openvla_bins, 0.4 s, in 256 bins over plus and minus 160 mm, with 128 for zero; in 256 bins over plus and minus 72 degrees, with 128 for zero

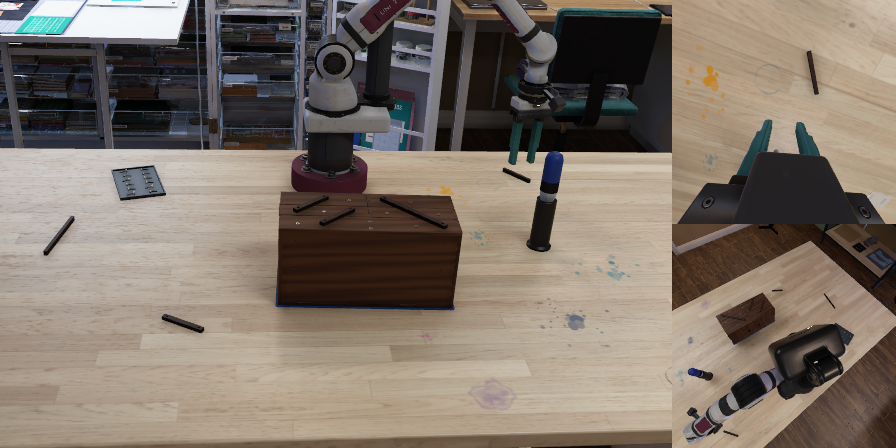R 409 -145 1815, -6 89 46, 94 -10 32, 34. Camera 808, 4 -88 -48

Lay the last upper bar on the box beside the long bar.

136 121 182 130 100 112 109
